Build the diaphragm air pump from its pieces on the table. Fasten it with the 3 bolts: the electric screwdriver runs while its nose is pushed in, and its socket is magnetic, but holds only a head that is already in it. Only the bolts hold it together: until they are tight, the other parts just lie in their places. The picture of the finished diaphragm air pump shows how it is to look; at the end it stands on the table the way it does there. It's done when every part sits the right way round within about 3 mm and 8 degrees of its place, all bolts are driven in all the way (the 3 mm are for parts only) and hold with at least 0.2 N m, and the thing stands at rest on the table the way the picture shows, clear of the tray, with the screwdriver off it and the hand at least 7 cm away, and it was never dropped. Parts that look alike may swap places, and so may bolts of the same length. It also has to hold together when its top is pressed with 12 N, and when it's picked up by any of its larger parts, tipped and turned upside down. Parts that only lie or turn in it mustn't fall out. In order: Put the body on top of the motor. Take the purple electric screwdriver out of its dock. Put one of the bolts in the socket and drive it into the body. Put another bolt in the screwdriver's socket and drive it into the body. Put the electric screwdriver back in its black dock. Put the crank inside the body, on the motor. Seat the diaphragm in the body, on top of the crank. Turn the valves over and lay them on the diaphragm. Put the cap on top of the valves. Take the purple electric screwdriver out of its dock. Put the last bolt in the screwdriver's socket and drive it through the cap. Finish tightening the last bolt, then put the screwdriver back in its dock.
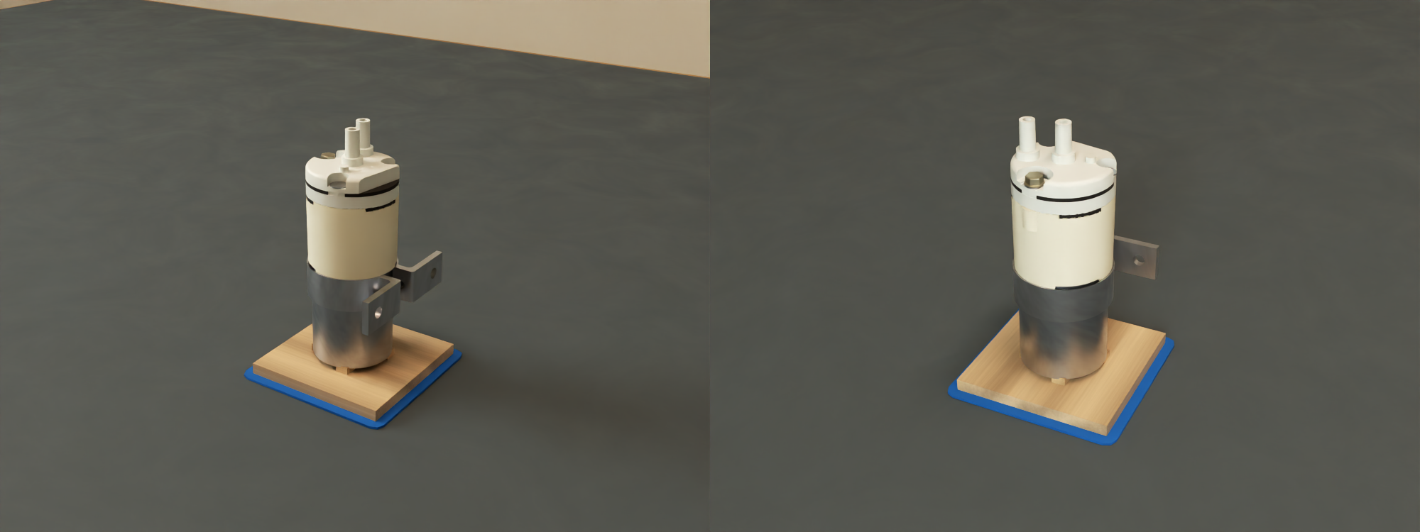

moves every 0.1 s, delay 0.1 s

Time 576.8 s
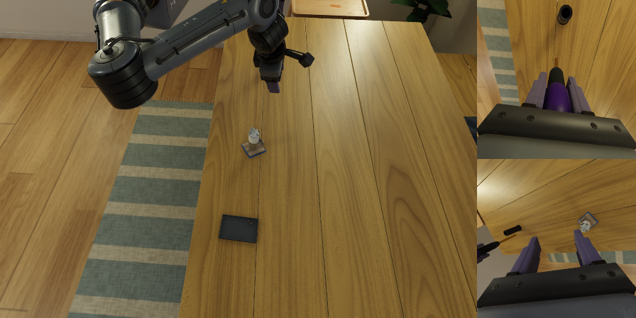C554 R525649420522591535478540411060e448595364 L531657507500600500598500480035e535564581

B495450468
B496459474
B497472482
B498486490
hold
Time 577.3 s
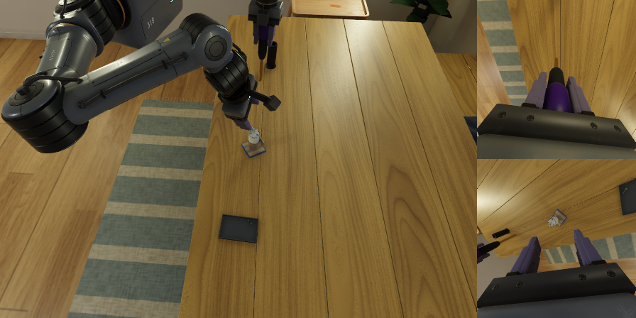C554 R507649390525591533469540414060e422595341 L521657476500600500595500470035e532564547

hold
hold
hold
hold
hold
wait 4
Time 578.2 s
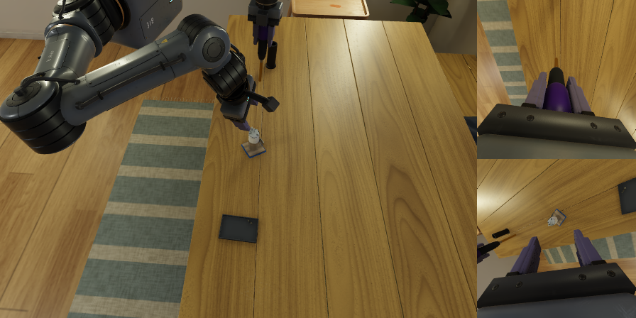C554 R507649390525591533469540414060e421595340 L521657476500600500595500470035e532564546

R500502499500500501460
R500509494501502504460
R500519488501504507460e506499501
R499530481501505511462e509497502
R498537475502507514500e514496503
R498540473502508515500e519496504
